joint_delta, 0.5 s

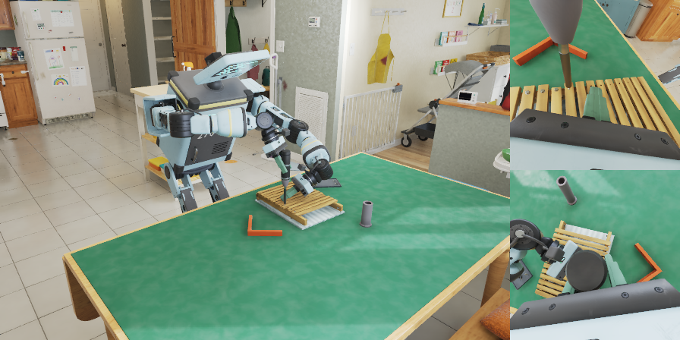R joints 126 17 -94 85 -104 66 -133, 632 -3 216, 46 23 -86, 43 -90 -1, 36. L joints 99 13 -86 39 -42 79 -101, 590 25 60, -33 -78 -53, -92 39 0, 0. Torso joints 388. Base. Camera 1716 -1017 804, -73 57 -37, 62 78 0

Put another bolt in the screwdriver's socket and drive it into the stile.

R498500499500498498501490 L500500499501499499500500 B500500500
